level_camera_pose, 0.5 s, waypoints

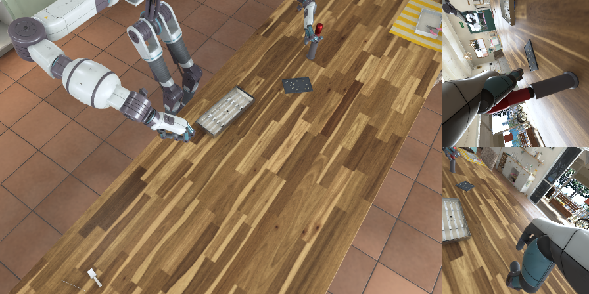R -169 1185 745, 0 100 0, 100 0 -8, 17, tips 25 32 133, 26 85 135, 9 55 93. L 542 1303 1464, 78 41 -47, 52 -3 85, 0, tips 84 -118 99, 33 -100 130, 7 -105 138. Base. Camera 1469, 0 86 51, 100 0 0
R458796436500600500600500492017t500500500i500500500m500500500 L635826616578541453552497585000t500500500i500500500m500500500 B500500500

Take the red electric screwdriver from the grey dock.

Rm500499500 L640825617578542454552497585000
